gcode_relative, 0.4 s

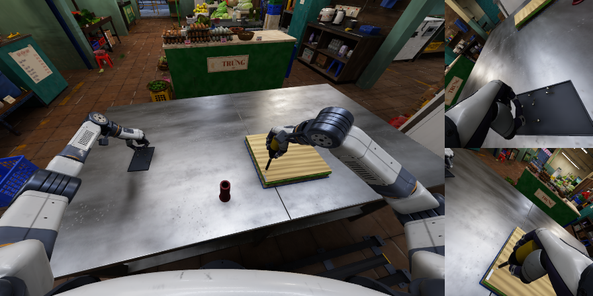R 484 -186 190, 1 5 -100, 97 26 3, 27, tips 16 24 124, 24 65 126, 5 67 125, -10 43 56, -22 42 51. L 640 413 24, 0 -1 -100, -45 90 -1, 0, tips 18 -40 106, 19 -53 107, 6 -44 65, -10 -42 57, -22 -41 52. Base. Head 0 48. Camera 129 0 597, 67 0 -74, 0 -100 0

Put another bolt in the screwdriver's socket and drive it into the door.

T1 G91 G1 X0.0 Y0.0 Z0.0 A0.0 B0.0 C0.0 S11.7
T2 G91 G1 X0.0 Y0.0 Z0.0 A0.0 B0.0 C0.0 S0.5
T2 M100 (index) 0.1 1.5 -0.7
